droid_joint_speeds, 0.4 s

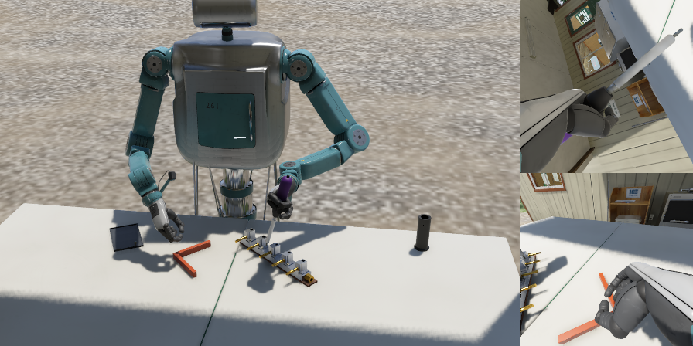R joints 11 17 -22 96 41 -58 31, 438 -82 836, -19 62 -76, 98 6 -19, 1, tips 17 35 106, 18 59 108, 6 43 74. L joints 9 40 -40 112 -63 -45 26, 518 268 984, 80 58 -18, -60 74 -30, 0, tips 35 -64 103, 20 -37 68, 5 -37 67. Torso joints 379. Base. Camera 2022 438 1841, -89 -15 -43, -16 99 -2

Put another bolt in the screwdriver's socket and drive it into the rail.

[0.00, 0.00, 0.00, 0.00, 0.00, 0.00, 0.00, 0.98, 0.000, 0.000, 0.000, 0.000, 0.000, 0.000, 0.000, 0.000, 0.000, 0.00, 0.23, -0.01, -0.28, -0.43, 0.13, 0.20, 1.00, 0.000, 0.000, 0.000, 0.000, 0.000, 0.000, 0.000, 0.000, 0.000, 0.000, 0.000, 0.000, 0.000]
